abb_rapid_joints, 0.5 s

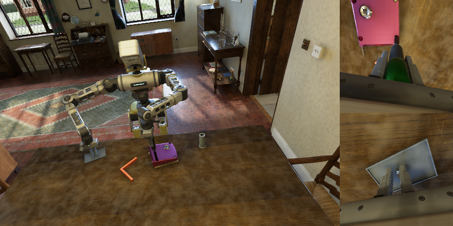R joints 54 76 -79 105 -105 69 27, 364 -385 39, -1 1 -100, 5 -100 -1, 15. L joints 92 13 -89 67 -90 93 -41, 530 54 219, 0 3 -100, 100 -9 0, 34. Torso joints 415. Base. Camera 1372 162 987, -82 2 -57, 10 99 -11
T_ROB_R: MoveAbsJ [53.9,75.9,-79.4,104.7,-104.9,68.8,27.5], vmax, fine, tool0;
T_ROB_R: g_MoveTo 15.1;
T_ROB_L: MoveAbsJ [91.8,13.1,-89.1,67.1,-89.8,93.2,-41.2], vmax, fine, tool0;
T_ROB_L: g_MoveTo 34.0;
Set_torso [414.5];
Set_base [0.0,0.0,0.0];

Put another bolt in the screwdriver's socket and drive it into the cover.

T_ROB_R: MoveAbsJ [53.9,75.8,-79.4,104.6,-104.9,68.8,27.4], vmax, fine, tool0;
T_ROB_L: MoveAbsJ [91.2,13.1,-89.4,67.1,-90.1,92.6,-41.3], vmax, fine, tool0;
T_ROB_L: g_MoveTo 0.0;
Set_base [0.1,0.0,0.0];
